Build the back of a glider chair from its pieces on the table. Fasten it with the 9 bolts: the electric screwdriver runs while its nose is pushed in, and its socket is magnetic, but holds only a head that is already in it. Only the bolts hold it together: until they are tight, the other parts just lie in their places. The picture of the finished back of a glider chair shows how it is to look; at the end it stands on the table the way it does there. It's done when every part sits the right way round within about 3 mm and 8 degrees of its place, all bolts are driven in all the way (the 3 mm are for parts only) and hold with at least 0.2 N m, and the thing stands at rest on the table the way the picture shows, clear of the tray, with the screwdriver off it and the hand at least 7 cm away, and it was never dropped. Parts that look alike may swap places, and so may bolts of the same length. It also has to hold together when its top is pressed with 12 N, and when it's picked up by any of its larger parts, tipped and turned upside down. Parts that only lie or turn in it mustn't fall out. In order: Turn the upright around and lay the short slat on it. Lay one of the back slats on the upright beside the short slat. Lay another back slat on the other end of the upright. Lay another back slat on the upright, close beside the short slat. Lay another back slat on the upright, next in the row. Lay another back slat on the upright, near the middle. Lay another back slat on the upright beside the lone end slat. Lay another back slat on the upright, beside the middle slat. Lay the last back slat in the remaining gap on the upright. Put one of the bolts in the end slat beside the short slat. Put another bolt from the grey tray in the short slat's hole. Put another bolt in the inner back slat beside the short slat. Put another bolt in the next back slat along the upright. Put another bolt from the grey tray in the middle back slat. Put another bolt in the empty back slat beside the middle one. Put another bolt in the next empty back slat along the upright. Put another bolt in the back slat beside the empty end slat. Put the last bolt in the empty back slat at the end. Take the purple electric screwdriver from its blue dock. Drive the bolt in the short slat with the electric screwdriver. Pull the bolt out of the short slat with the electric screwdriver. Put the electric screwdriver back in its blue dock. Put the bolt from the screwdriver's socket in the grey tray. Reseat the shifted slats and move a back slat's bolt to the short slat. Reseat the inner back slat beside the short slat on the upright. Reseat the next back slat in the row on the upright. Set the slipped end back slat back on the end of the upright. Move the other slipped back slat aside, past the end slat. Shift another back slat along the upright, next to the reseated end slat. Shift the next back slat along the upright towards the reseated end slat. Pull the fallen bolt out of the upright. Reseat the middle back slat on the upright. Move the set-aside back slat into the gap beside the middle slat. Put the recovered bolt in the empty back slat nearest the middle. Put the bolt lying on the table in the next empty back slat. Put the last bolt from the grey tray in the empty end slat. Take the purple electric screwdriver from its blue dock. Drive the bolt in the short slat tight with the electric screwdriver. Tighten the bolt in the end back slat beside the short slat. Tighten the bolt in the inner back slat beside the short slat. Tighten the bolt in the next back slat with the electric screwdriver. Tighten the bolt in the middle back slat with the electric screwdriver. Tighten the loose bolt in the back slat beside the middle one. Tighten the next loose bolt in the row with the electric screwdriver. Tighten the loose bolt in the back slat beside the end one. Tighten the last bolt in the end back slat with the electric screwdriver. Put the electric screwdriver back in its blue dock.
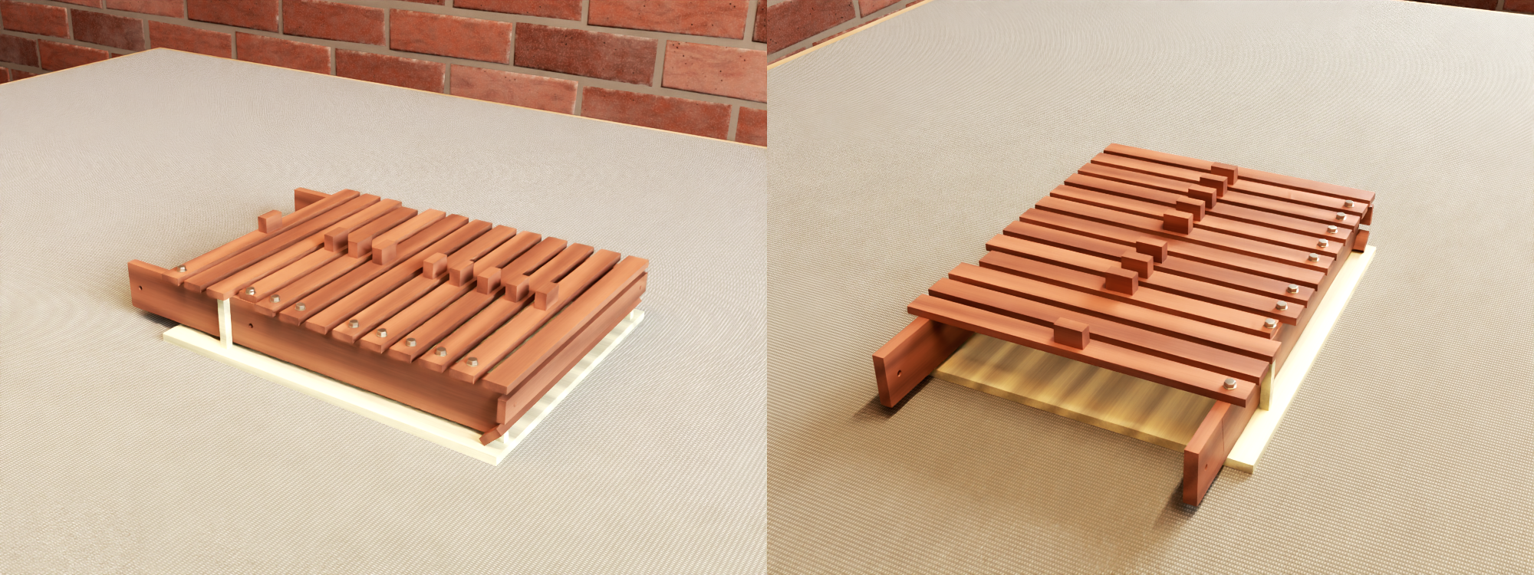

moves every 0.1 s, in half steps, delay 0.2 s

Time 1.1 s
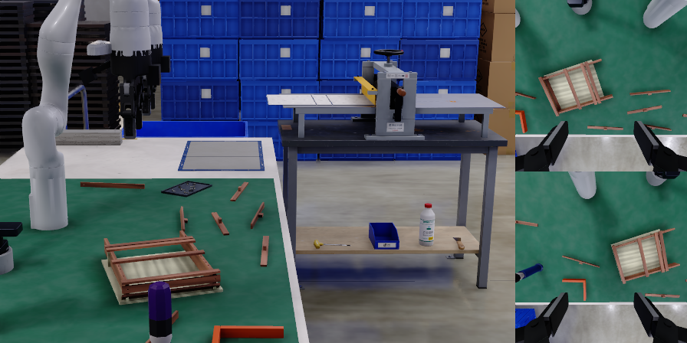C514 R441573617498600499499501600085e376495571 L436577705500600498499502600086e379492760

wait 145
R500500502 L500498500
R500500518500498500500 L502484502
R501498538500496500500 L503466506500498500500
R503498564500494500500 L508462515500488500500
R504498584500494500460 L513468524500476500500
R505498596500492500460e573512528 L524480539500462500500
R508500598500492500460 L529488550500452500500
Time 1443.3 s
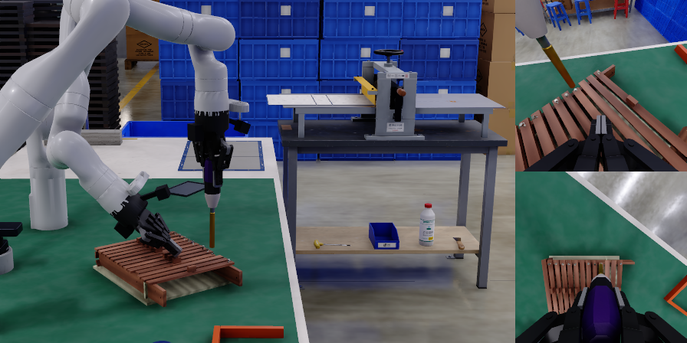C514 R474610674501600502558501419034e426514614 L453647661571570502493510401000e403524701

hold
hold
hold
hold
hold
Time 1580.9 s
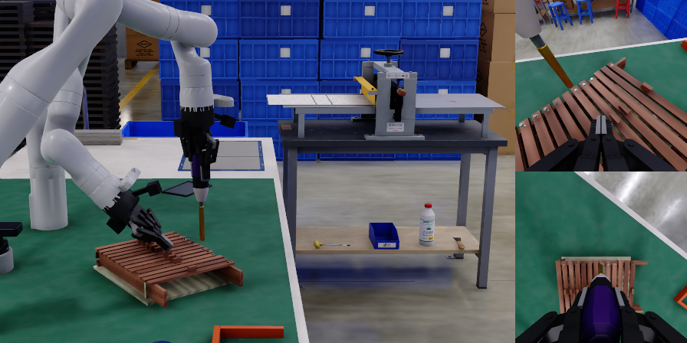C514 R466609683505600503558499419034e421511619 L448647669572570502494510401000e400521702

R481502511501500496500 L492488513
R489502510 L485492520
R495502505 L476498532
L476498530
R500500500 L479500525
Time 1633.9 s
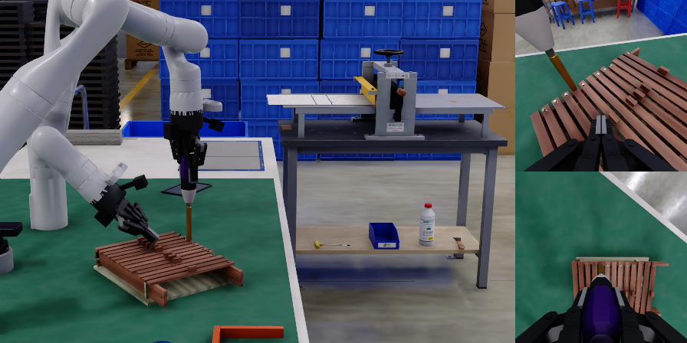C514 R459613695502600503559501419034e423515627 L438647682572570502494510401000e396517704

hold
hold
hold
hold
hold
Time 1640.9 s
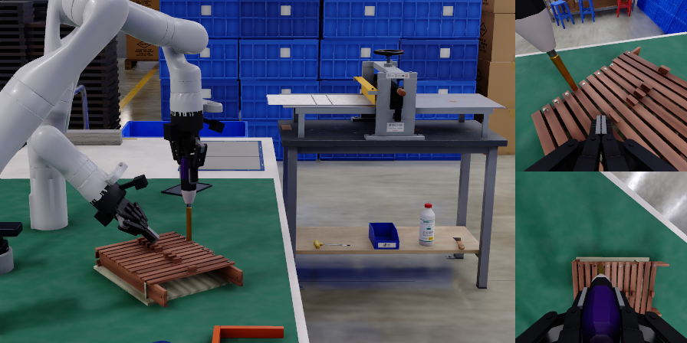C514 R459614695502600503559501419034e423515627 L438647682571570502494510401000e396517704

hold
R500510500
hold
R500512500
hold
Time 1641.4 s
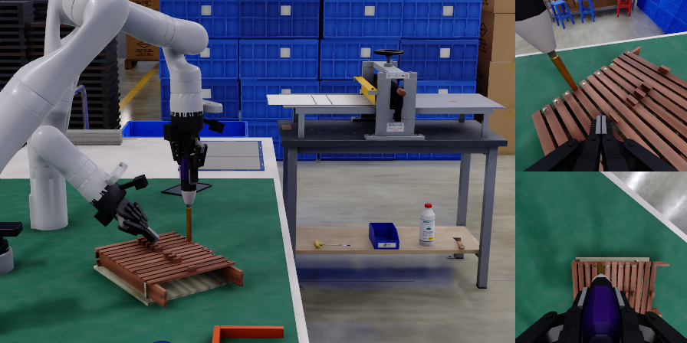C514 R459614695502600503559501419034e423515627 L438647682571570502494510401000e396517704

hold
hold
hold
R500510500
hold
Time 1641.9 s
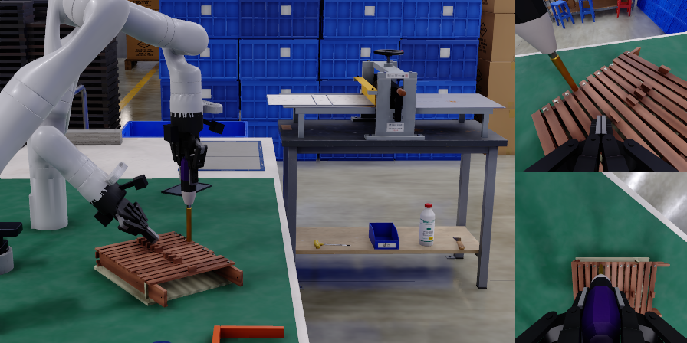C514 R459614695502600503559501419034e423515627 L438647682571570502494510401000e396517704

hold
hold
hold
hold
hold
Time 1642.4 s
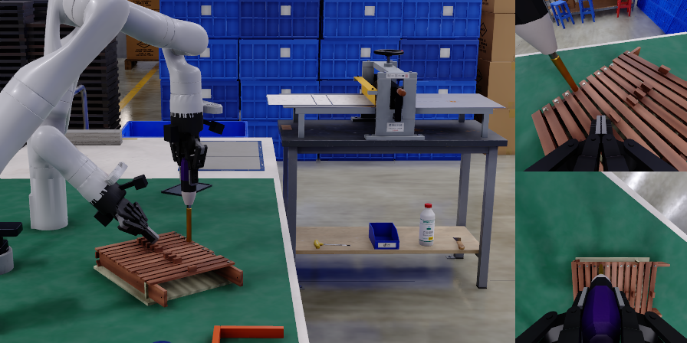C514 R459615695502600503559501419034e423515627 L438647682571570502494510401000e396517704

hold
hold
hold
hold
R500508500
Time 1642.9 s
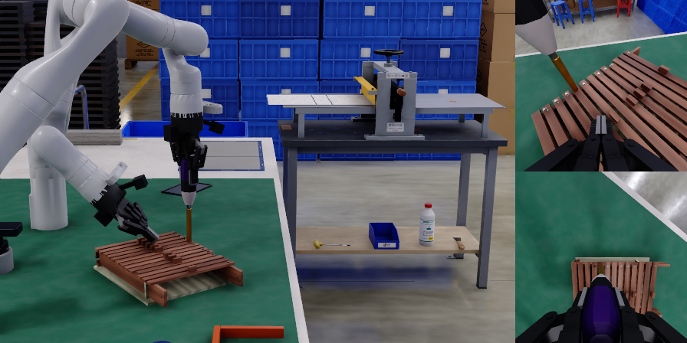C514 R459615695502600503559501419034e423515627 L438647682571570502493510401000e396517704

hold
hold
hold
hold
hold
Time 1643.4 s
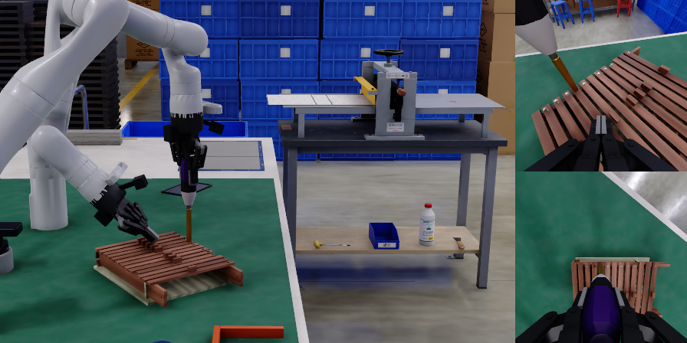C514 R459615695502600503559501419034e423515627 L438647682571570502493510401000e396517704

hold
hold
hold
hold
hold
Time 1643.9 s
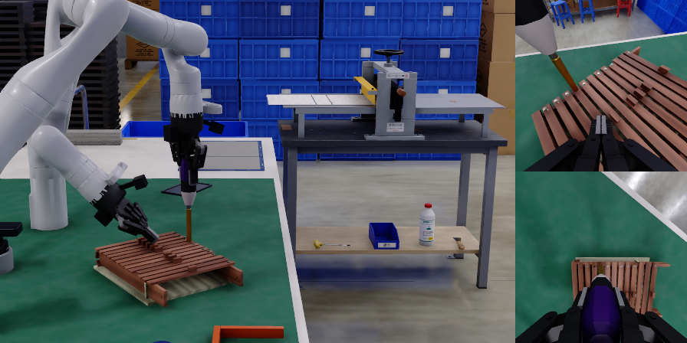C514 R459615695502600503559501419034e423515627 L438647682571570502493510401000e396517704

hold
hold
hold
hold
hold
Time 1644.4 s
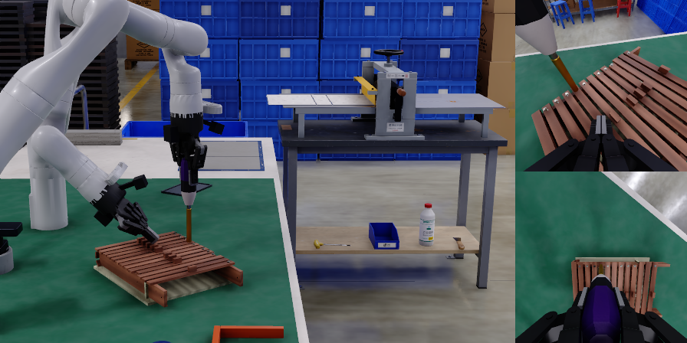C514 R459615695502600503559501419034e423515627 L438647682571570502493510401000e396517704

hold
hold
hold
hold
hold
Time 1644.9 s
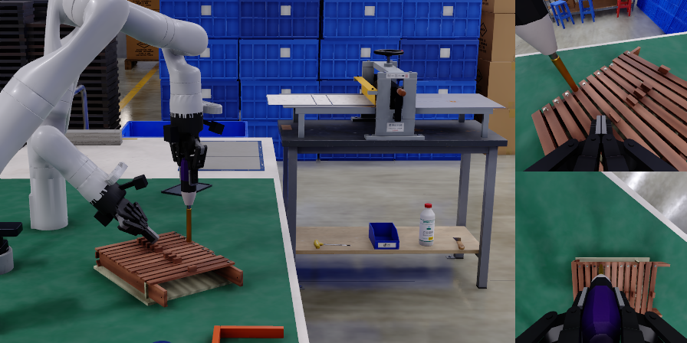C514 R459615695502600503559501419034e423515627 L438647682571570502493510401000e396517704

hold
hold
hold
hold
hold
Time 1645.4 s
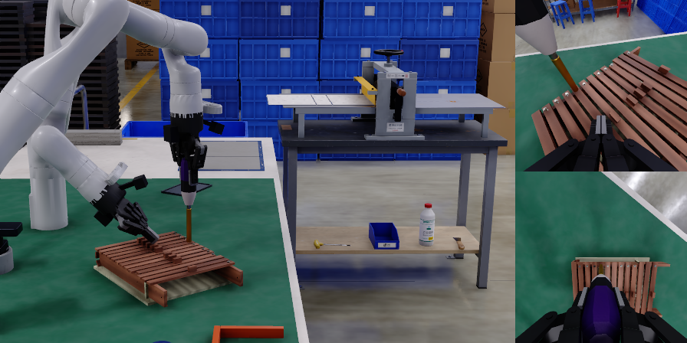C514 R459615695502600503559501419034e423515627 L438647682571570502493510401000e396517704

hold
hold
hold
hold
hold
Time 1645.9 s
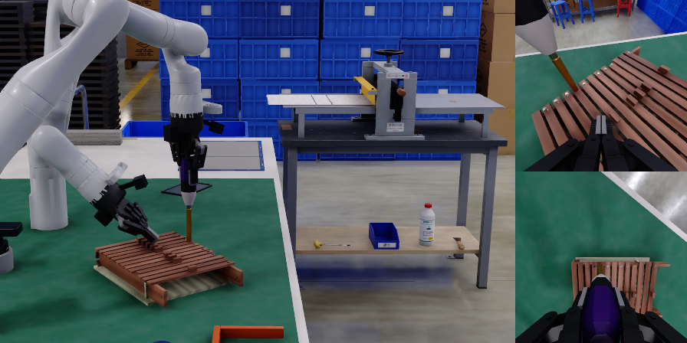C514 R459615695502600503559501419034e423515627 L438647682571570502493510401000e396517704

hold
hold
hold
hold
hold
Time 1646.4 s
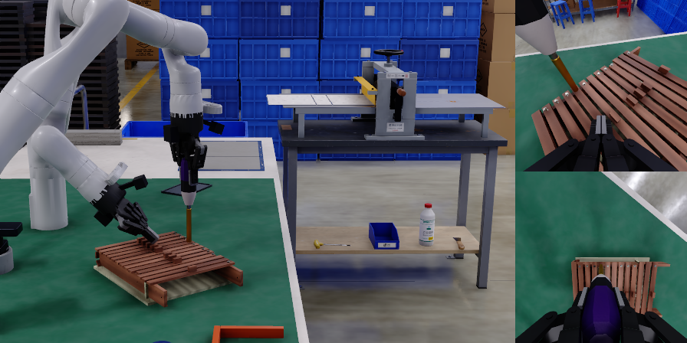C514 R459615695502600503559501419034e423515627 L438647682571570502493510401000e396517704

hold
hold
hold
hold
hold
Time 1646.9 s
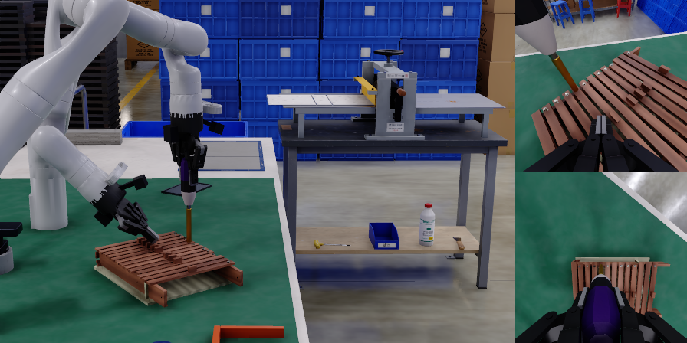C514 R459615695502600503559501419034e423515627 L438647682571570502493510401000e396517704

hold
hold
hold
hold
hold
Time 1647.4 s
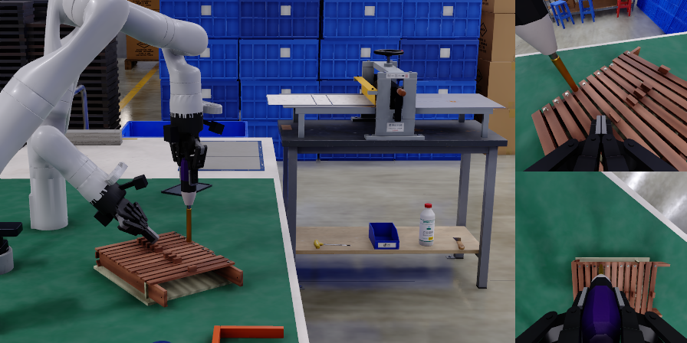C514 R459615695502600503559501419034e423515627 L438647682571570502493510401000e396517704

hold
hold
hold
hold
hold
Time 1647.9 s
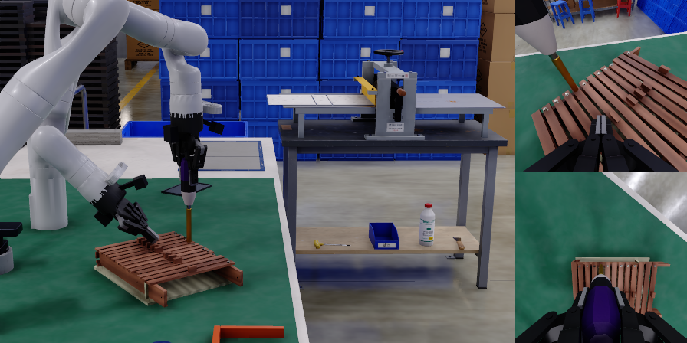C514 R459615695502600503559501419034e423515627 L438647682571570502493510401000e396517704

hold
hold
hold
hold
hold
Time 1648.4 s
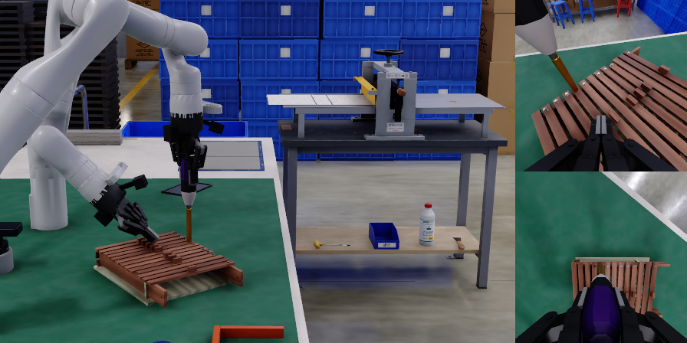C514 R459615695502600503559501419034e423515627 L438647682571570502493510401000e396517704

hold
hold
hold
hold
R500506500 L500506500
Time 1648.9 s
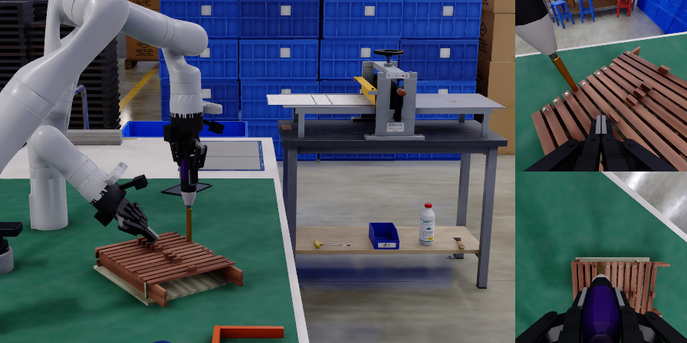C514 R459615695502600503559501419034e423515627 L438647682571570502493510401000e396517704

R500502500 L500510500
R500498498
R500496498
R500490498
R500478500
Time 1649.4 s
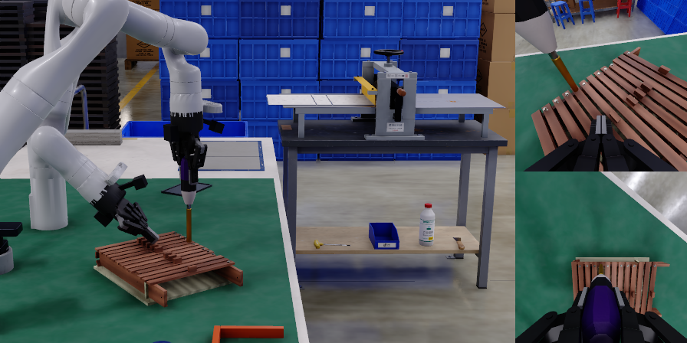C514 R459614695502600503559501419034e423515627 L438647682572570502494510401000e396517704

R502468498500500502500
R503470495505500503500
R505484493507500505500 L500504502
R504490497509500505500 L500494502e506496511
R500494502507500505500 L497490506
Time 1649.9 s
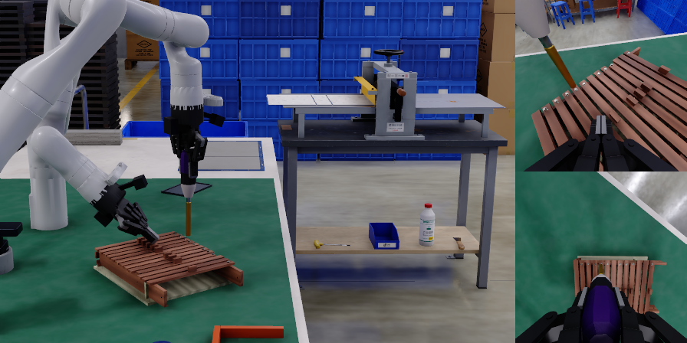C514 R459610694501600504559503419034e422514625 L438647682572570502494510401000e396517704

R498500500505500503500 L494488513
R500504500503500504500 L488494518
R500504500 L486496518
L489502512
L497506505
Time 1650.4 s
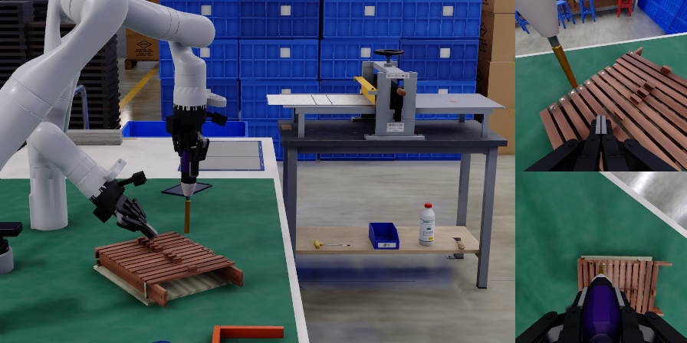C514 R460609694497599510558510419034e424514621 L437645685571570503494510401000e396515706

L500510500
R500498498 L500508500
L498506500
L498506500
L498508500
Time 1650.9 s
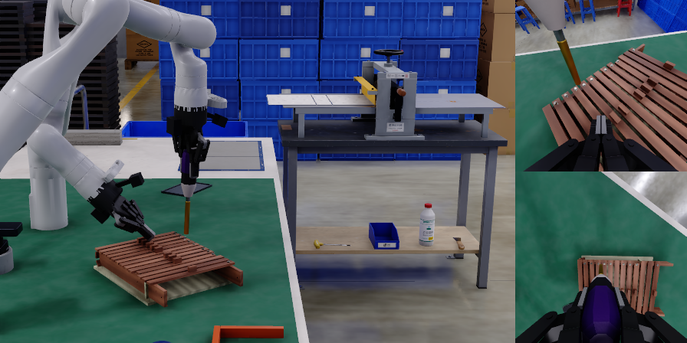C514 R460610693497599510558510419034e424514621 L436647686571570503493510401000e395516705

hold
L498510500
hold
hold
hold
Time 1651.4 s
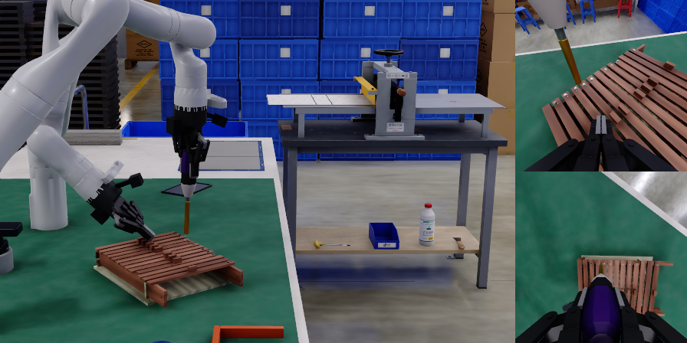C514 R460610693497599510558510419034e424514621 L435647686572570502494510401000e395517704

hold
hold
hold
hold
hold
